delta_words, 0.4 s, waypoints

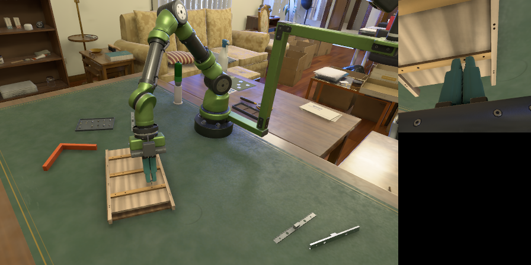R -114 503 551, 10 96 -28, 95 0 32, 6. Camera 1331, 3 53 85, 100 -5 0

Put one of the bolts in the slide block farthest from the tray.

R down 12 close 6
